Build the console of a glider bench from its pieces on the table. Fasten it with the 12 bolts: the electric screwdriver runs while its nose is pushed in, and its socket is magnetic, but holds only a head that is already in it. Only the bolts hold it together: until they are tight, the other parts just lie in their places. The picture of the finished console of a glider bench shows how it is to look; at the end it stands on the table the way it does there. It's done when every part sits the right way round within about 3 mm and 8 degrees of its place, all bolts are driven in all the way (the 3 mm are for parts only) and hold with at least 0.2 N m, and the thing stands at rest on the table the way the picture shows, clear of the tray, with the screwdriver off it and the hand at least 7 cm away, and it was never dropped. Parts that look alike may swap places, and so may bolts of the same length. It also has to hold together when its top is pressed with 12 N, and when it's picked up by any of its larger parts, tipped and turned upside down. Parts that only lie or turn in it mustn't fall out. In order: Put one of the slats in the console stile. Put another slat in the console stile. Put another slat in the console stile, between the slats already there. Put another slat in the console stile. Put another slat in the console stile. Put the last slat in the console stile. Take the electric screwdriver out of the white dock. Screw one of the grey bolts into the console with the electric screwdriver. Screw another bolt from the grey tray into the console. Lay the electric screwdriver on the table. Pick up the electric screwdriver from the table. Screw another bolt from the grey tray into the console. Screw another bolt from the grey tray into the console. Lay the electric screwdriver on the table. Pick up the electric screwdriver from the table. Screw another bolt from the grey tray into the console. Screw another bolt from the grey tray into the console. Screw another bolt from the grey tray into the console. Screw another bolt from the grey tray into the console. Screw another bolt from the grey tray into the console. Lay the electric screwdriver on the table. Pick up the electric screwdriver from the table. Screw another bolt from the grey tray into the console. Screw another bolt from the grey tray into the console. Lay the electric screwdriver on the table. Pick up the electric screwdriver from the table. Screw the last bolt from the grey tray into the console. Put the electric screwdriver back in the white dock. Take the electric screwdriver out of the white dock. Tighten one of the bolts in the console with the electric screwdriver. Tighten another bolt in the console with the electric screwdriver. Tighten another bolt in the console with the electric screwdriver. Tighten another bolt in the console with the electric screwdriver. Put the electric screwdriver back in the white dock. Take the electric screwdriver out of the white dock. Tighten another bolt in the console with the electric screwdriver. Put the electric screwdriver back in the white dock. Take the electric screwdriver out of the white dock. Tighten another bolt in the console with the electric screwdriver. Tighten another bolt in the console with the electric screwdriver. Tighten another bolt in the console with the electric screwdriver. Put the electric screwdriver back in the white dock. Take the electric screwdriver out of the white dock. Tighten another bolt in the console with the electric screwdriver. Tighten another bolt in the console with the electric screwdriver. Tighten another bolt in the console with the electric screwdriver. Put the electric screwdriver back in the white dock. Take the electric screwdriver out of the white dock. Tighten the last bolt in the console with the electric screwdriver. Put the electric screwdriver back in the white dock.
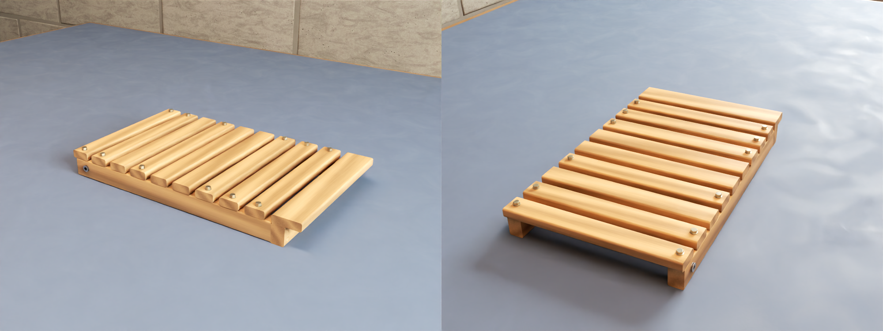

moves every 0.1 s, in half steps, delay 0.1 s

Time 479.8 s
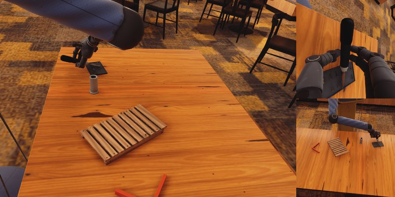C536 R419660551448578536482449584023t500476676i515521677m485521678e489560420

hold
hold
hold
hold
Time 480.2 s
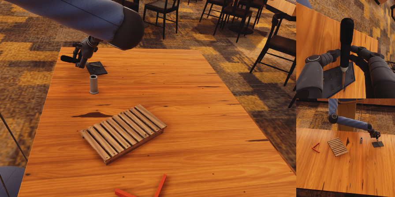C536 R419660551448578536482449584023t500476676i515521677m485521678e489560420

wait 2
R496496500
R490494498
R482492493504502500500
R472490486509504505500e502516464
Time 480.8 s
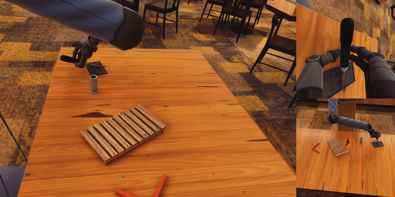C536 R418660551448577536482449584023t500476676i515521677m485521678e489561418

R471490482511504506500
R479490487513506505500
R489492494510504504500
hold
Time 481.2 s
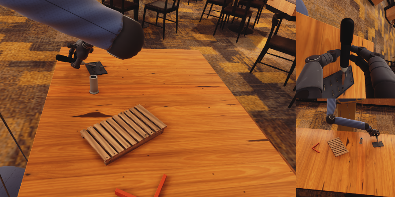C536 R414658549447573544486442580023t500476676i515521677m485521678e489564411

hold
R498498501501500502500
hold
Ri500485495
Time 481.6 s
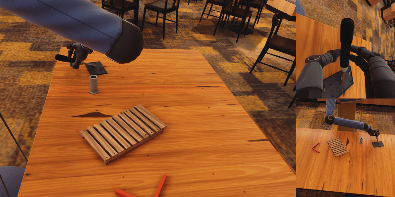C536 R413658548446571545488440579023t500476676i515521677m485521678e488566409

R497496499
hold
hold
hold
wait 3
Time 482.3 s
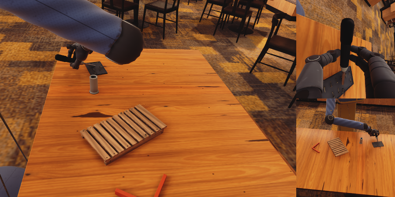C536 R413658548446571545488440579023t500476676i515521677m485521678e488566409

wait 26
R500496504499502498500
R504494516499508498500
R510494524500512500500
R515502520
R515508511500504500500
